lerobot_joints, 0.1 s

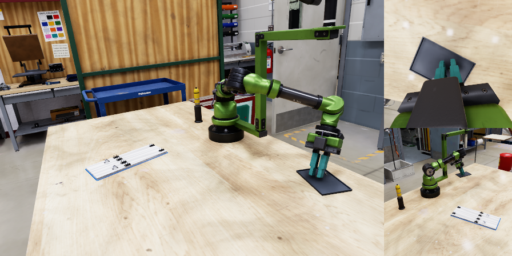R joints -63 69 69 90 -121 104 98, -33 491 22, 40 14 -91, 34 -94 0, 14. Camera 621 1013 473, -38 -86 -33, -90 43 -8
{"j1.pos": -63.1, "j2.pos": 69.4, "j3.pos": 68.7, "j4.pos": 90.5, "j5.pos": -120.7, "j6.pos": 103.7, "j7.pos": 97.9, "grip.pos": 15}

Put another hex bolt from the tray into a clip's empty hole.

{"j1.pos": -63.1, "j2.pos": 69.3, "j3.pos": 68.8, "j4.pos": 90.5, "j5.pos": -120.6, "j6.pos": 103.8, "j7.pos": 97.8, "grip.pos": 12}
